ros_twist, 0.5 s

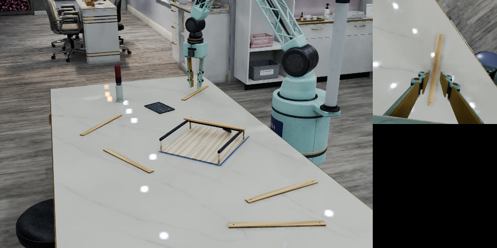R 413 -473 59, 1 0 -100, -71 71 -1, 38. Base. Camera 1126 1828 786, -25 -89 -38, -96 28 -1

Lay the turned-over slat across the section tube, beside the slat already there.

twist: {linear: {x: -0.007, y: -0.007, z: -0.061}, angular: {x: 0.00, y: 0.00, z: 0.00}}
gripper: {position: 0.038}
cmd_vel: {linear: {x: 0.000, y: 0.000}, angular: {z: 0.000}}
